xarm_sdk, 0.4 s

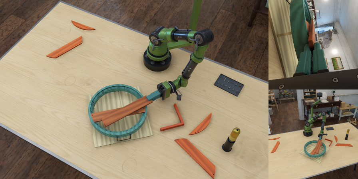R 300 -148 83, 26 -97 0, -1 -1 100, 7. Camera 1132 -463 1468, -54 15 -83, 28 96 -1
arm.set_servo_cartesian([299.6, -148.3, 83.1, 90.2, -0.7, 15.2])
arm.set_gripper_position(65)

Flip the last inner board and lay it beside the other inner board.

arm.set_servo_cartesian([300.7, -148.5, 105.9, 89.4, -27.4, 15.5])
arm.set_gripper_position(2)
